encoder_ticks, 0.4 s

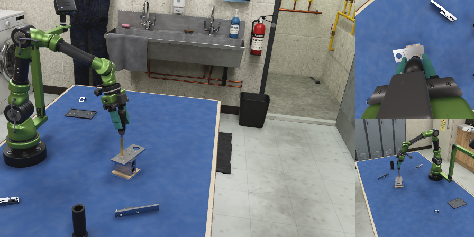R joints -2 7 -3 105 -24 58 8, 432 -28 228, 32 -12 -94, -34 -94 0, 40. Camera 770 -1210 832, -10 90 -42, 99 14 6
2024,2122,2018,3243,1777,2710,2141,40

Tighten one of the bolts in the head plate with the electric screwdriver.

2024,2125,2018,3256,1781,2691,2150,30
